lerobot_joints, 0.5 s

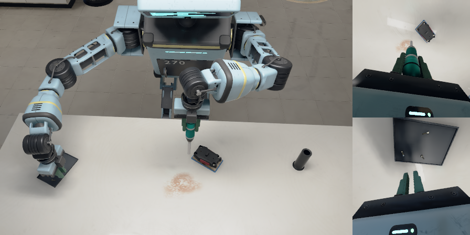R joints 112 50 -89 56 -87 83 99, 608 -472 59, -2 7 -100, -100 7 2, 13. L joints 135 13 -84 80 102 -101 69, 528 28 286, 1 0 -100, 0 100 0, 32. Torso joints 367. Base. Camera 1127 16 1073, -63 -4 -78, -6 100 0
{"right_j1.pos": 112.0, "right_j2.pos": 50.1, "right_j3.pos": -89.1, "right_j4.pos": 55.9, "right_j5.pos": -86.8, "right_j6.pos": 83.3, "right_j7.pos": 99.4, "right_grip.pos": 12, "left_j1.pos": 134.6, "left_j2.pos": 13.1, "left_j3.pos": -83.6, "left_j4.pos": 79.9, "left_j5.pos": 102.0, "left_j6.pos": -101.4, "left_j7.pos": 68.9, "left_grip.pos": 29, "t1.pos": 366.9, "forward.pos": 0.0, "left.pos": 0.0, "turn_left.pos": 0.0}

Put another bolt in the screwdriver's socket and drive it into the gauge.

{"right_j1.pos": 112.5, "right_j2.pos": 48.1, "right_j3.pos": -90.0, "right_j4.pos": 47.5, "right_j5.pos": -90.1, "right_j6.pos": 82.7, "right_j7.pos": 109.1, "right_grip.pos": 12, "left_j1.pos": 134.6, "left_j2.pos": 13.0, "left_j3.pos": -83.5, "left_j4.pos": 79.9, "left_j5.pos": 102.1, "left_j6.pos": -101.5, "left_j7.pos": 69.0, "left_grip.pos": 0, "t1.pos": 367.0, "forward.pos": 0.0, "left.pos": 0.1, "turn_left.pos": 0.0}
